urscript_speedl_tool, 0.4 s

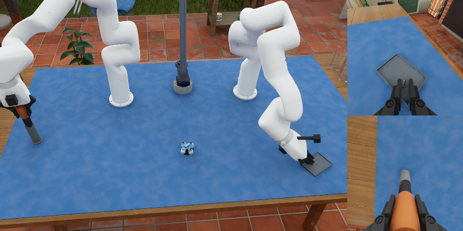R -623 855 874, 0 100 0, 97 0 25, 38. L 560 1001 745, 74 65 -20, -26 0 -97, 14. Camera 1045, 0 71 70, 100 0 0

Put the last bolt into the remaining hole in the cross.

speedl(in_tool([0.000, 0.000, 0.000, 0.00, 0.00, 0.00]), a=5) # right
rq_move(175) # right
speedl(in_tool([-0.004, -0.004, 0.017, -0.16, 0.00, 0.13]), a=5) # left
rq_move(216) # left
